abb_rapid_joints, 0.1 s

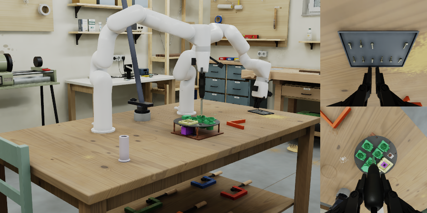R joints 68 8 -28 101 3 72 2, 446 11 270, 1 -1 -100, 60 -80 1, 31. L joints -11 28 -44 118 28 57 2, 359 683 57, -5 -20 -98, 96 -27 0, 8. Camera 1681 -1496 498, -70 69 -18, 70 72 0
T_ROB_R: MoveAbsJ [67.6,8.1,-27.8,101.2,3.4,71.6,2.4], vmax, fine, tool0;
T_ROB_R: g_MoveTo 31.0;
T_ROB_L: MoveAbsJ [-10.8,28.2,-44.0,117.5,28.4,56.9,2.3], vmax, fine, tool0;
T_ROB_L: g_MoveTo 8.0;

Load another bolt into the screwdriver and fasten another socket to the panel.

T_ROB_R: MoveAbsJ [67.4,8.8,-27.7,101.2,3.8,71.0,2.2], vmax, fine, tool0;
T_ROB_R: g_MoveTo 0.0;
T_ROB_L: MoveAbsJ [-11.8,29.2,-43.2,116.6,28.1,57.9,0.4], vmax, fine, tool0;
T_ROB_L: g_MoveTo 9.0;
